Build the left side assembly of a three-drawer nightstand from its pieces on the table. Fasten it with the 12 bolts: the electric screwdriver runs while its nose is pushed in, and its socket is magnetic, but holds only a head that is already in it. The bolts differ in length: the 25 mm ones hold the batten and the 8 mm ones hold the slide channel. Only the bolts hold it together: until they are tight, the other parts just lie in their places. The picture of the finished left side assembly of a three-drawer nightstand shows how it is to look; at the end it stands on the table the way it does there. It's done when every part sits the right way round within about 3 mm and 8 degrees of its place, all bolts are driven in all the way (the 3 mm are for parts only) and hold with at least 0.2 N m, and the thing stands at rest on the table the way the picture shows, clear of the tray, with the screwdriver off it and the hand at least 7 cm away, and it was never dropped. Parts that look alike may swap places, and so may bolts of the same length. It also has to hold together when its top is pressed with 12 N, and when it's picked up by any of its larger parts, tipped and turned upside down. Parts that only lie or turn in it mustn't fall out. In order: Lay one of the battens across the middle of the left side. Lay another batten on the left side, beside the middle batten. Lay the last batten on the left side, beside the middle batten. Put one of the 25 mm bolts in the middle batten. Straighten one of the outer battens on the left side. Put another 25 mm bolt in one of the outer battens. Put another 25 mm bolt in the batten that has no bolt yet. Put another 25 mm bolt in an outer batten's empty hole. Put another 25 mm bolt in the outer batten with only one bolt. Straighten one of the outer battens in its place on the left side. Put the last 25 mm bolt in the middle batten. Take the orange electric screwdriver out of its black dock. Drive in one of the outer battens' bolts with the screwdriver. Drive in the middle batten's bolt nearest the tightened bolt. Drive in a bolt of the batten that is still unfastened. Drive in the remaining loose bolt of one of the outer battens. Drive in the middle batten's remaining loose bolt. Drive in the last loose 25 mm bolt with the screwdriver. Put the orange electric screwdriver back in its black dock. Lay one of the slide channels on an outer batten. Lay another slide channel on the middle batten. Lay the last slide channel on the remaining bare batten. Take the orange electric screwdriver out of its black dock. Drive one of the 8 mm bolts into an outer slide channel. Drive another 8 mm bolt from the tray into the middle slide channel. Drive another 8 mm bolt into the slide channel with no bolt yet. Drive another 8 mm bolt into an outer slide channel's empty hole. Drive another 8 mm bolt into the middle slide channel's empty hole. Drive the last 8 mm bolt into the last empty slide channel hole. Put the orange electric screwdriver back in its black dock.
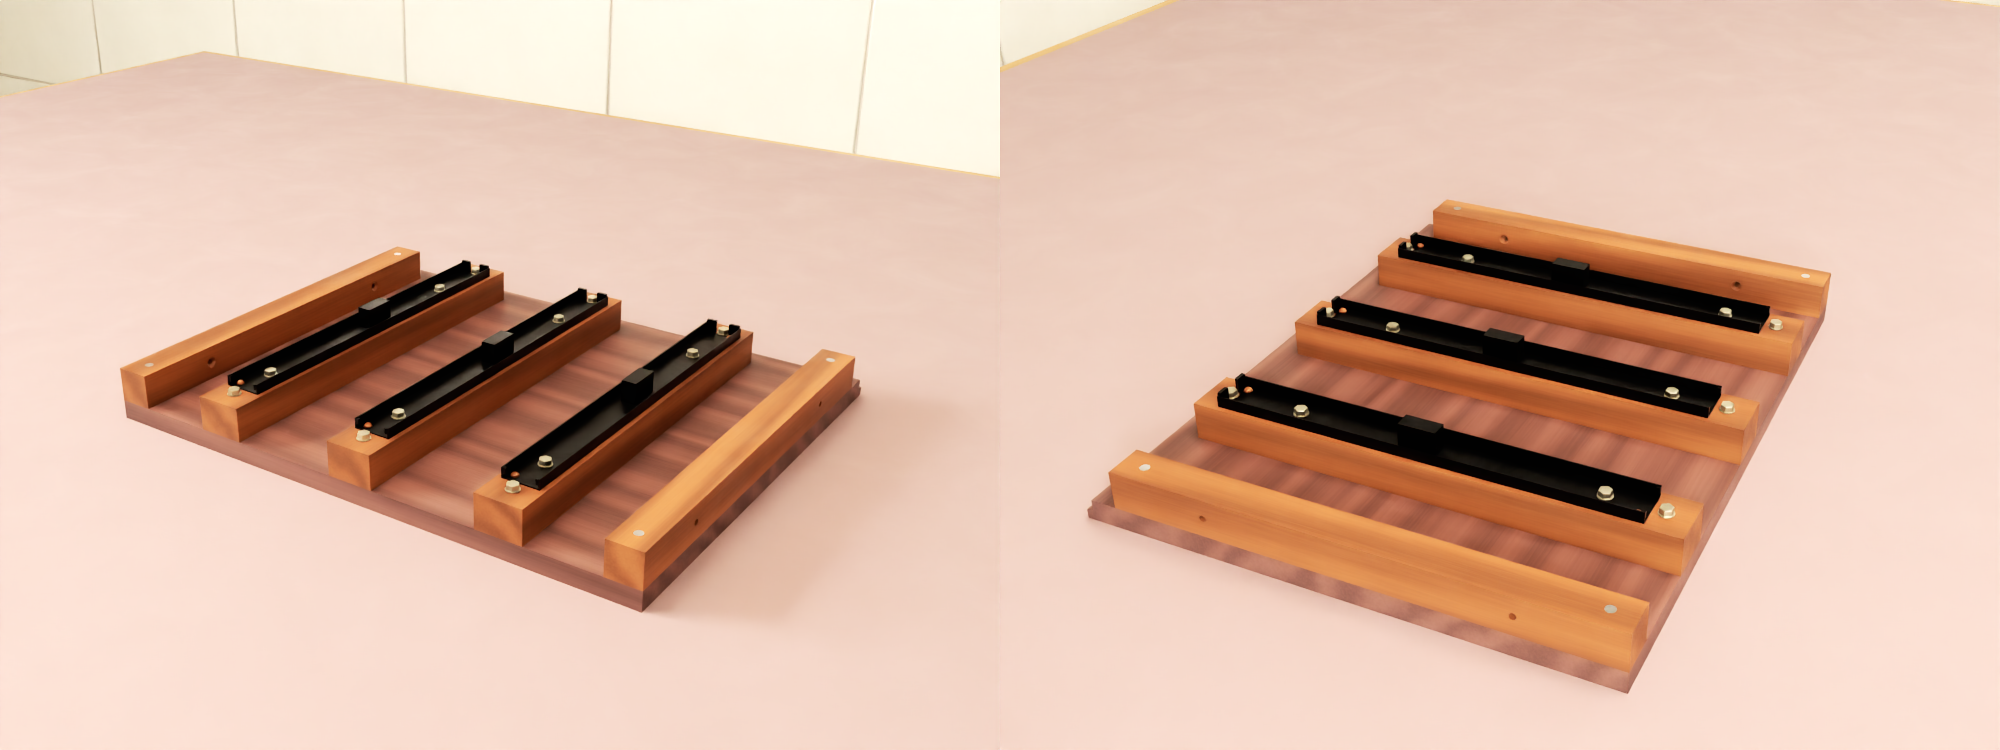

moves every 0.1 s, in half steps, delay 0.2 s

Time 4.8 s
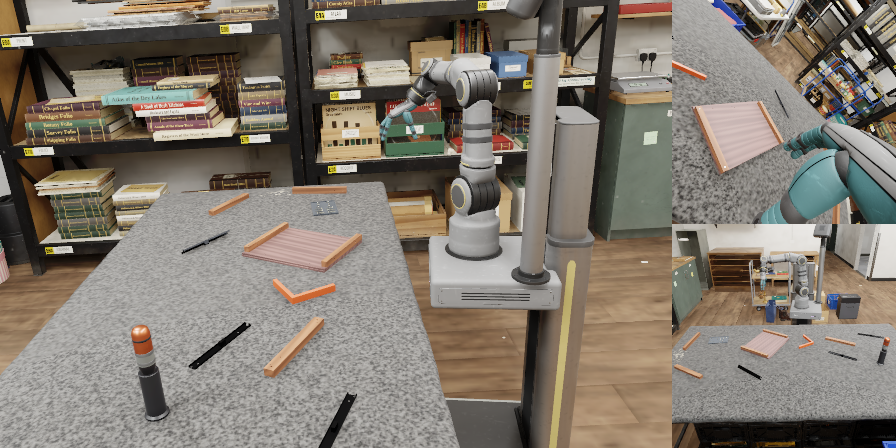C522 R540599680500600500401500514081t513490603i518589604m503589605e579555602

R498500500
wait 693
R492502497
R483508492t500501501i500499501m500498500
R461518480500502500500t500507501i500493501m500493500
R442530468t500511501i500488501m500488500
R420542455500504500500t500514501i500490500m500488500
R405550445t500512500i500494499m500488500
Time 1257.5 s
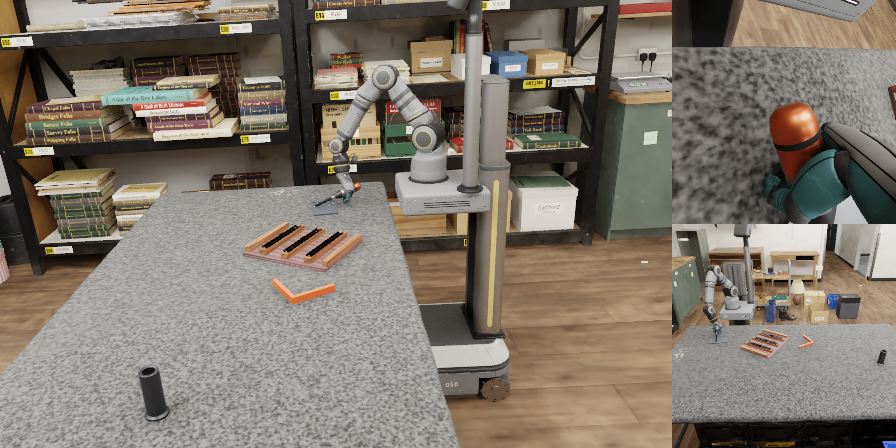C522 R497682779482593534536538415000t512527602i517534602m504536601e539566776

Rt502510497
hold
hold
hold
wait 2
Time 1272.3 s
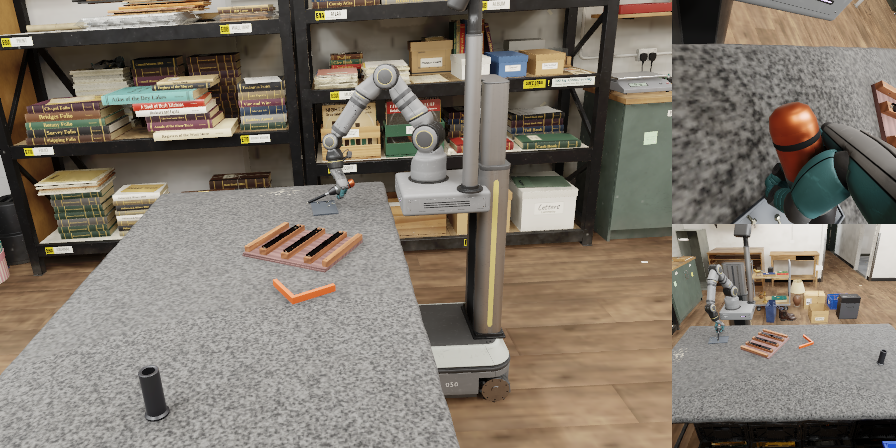C522 R491676773482593534536538415000t512527601i517534602m504536601e539565773

hold
hold
hold
hold
hold
Rt503511497
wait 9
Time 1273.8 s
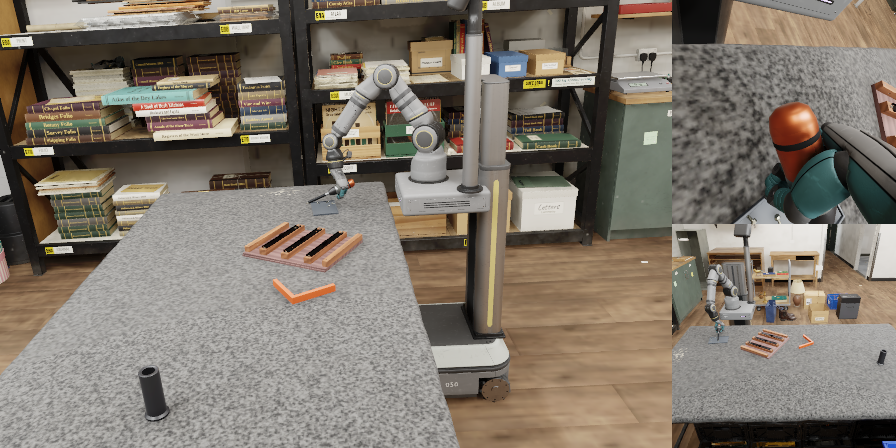C522 R491676773482593534536538415000t512528601i517534602m504536601e539565773

hold
hold
hold
hold
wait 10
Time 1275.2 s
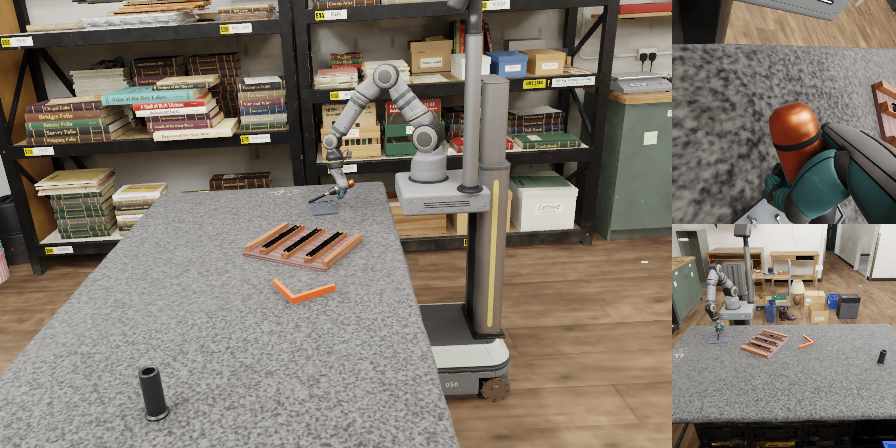C522 R491676773482593534536538415000t512528601i517534602m504536601e539565773

hold
hold
hold
hold
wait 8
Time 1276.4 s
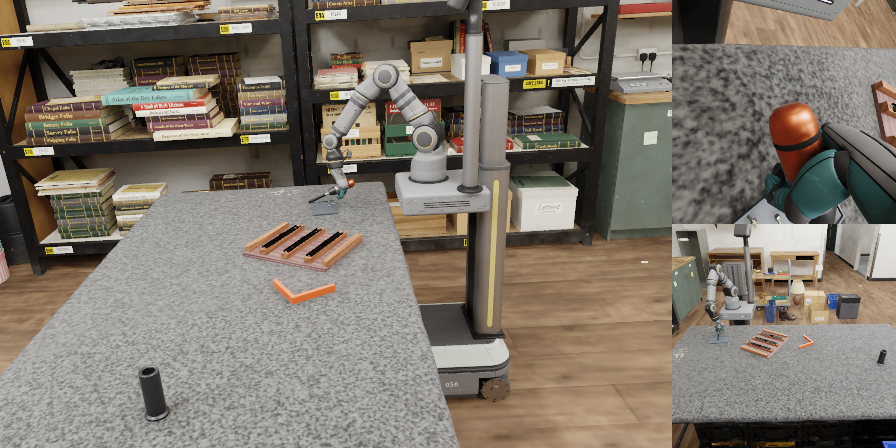C522 R491676773482593534536538415000t512528601i517534602m504536601e539565773

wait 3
R500492500
R500484500
R497470492500502496500
R496460482499506490500
R490454465498512482500
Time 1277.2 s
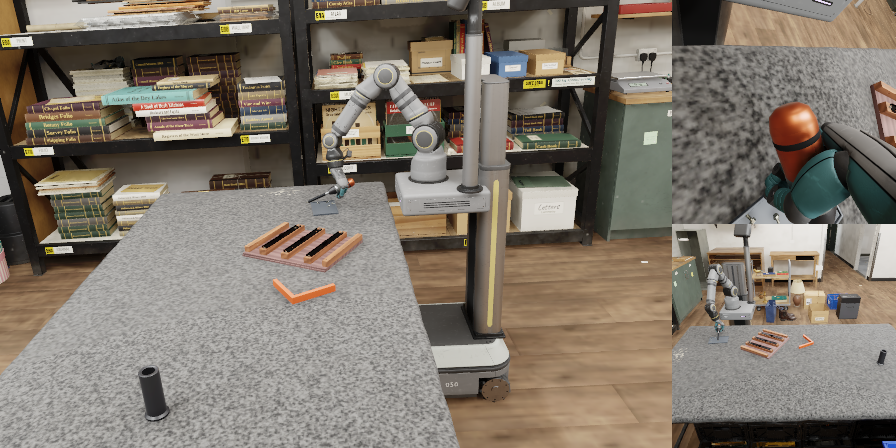C522 R491675773482593534536538415000t512528601i517534602m504536601e540565773

R486452449497518476500
R482454436497522470500
R480458428494526466500
R477460426492528465500
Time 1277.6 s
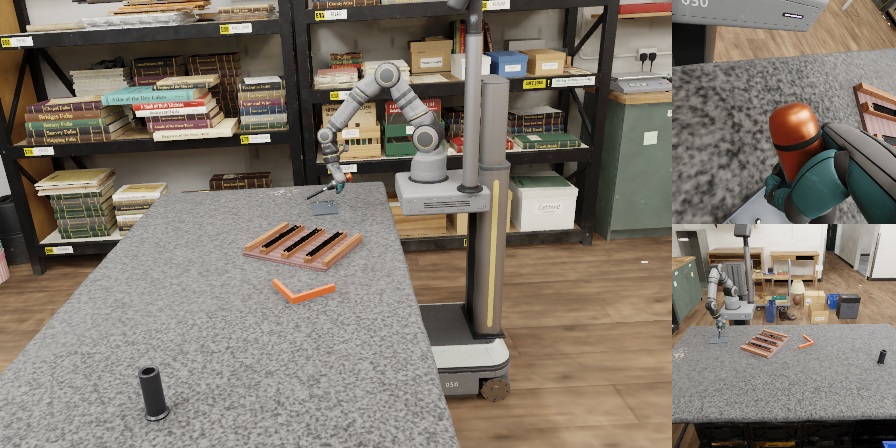C522 R490668767493594534534534412000t512528601i517534602m504536601e540564770

R477464426490530463500
R479464426490530463500
R481464424488532465500
R479466424488532465500
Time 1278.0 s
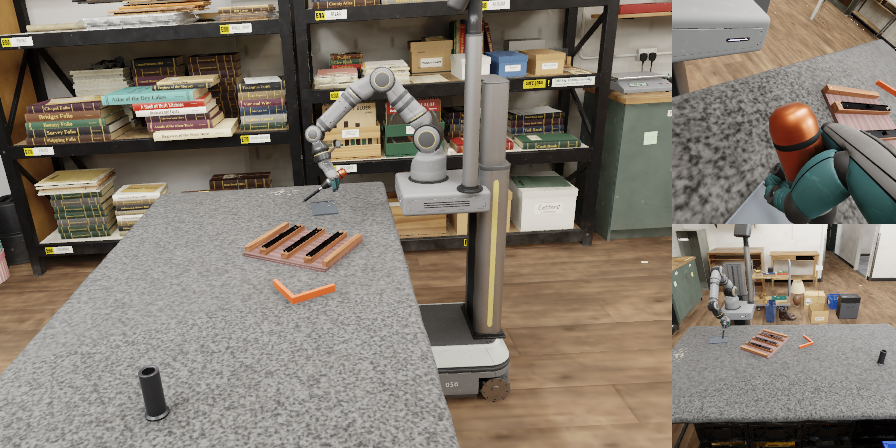C522 R487662755516594529525524406000t512528601i517534602m504536601e535567768

R477468424486532467500
R477470424486534465500
R479470426484534468500
R479470426484536468500
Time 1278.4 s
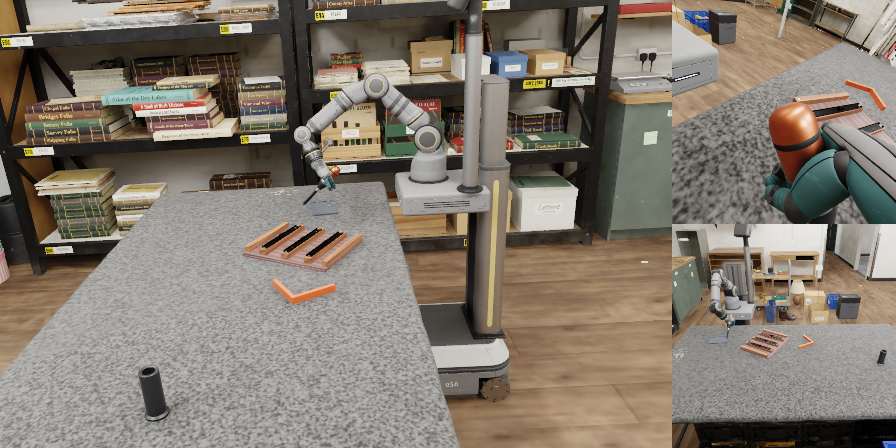C522 R485657743538591519512515402000t512528601i517534602m504536601e529572766

R479470426482536470500
R479472426482536470500
R480474428480536470500
R482476428480536470500
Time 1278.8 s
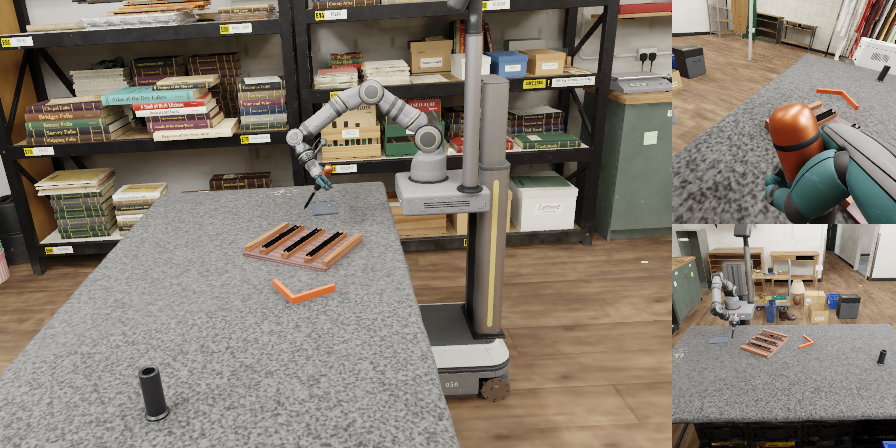C522 R482653731556583502495506400000t512528601i517534602m504536601e524577766

R484476429481538472500
R484478431481538472500
R482480432481538474500
R480484434479538474500
